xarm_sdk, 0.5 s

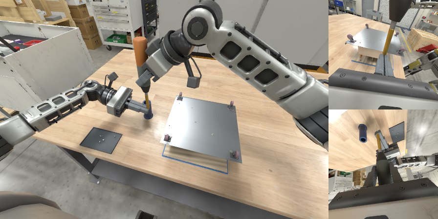R 430 169 288, 12 67 -74, -98 19 1, 34. L 429 181 153, 4 -97 -25, -100 -4 0, 1. Base. Head 16 46. Camera 118 22 507, 67 19 -72, 27 -96 0
right.set_servo_cartesian([430.1, 169.2, 288.4, 179.5, 42.6, -101.1])
right.set_gripper_position(264)
left.set_servo_cartesian([428.9, 181.1, 153.2, 180.0, -75.6, -87.9])
left.set_gripper_position(9)
base.move(0.0, 0.0, 0.0)
head.move(15.6, 45.9)

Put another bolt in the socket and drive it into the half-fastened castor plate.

right.set_servo_cartesian([430.3, 169.9, 289.2, 179.6, 42.6, -81.6])
right.set_gripper_position(0)
left.set_servo_cartesian([428.6, 181.4, 152.8, 179.8, -75.6, -87.7])
left.set_gripper_position(0)
base.move(0.1, 0.1, 0.0)
head.move(15.8, 45.9)
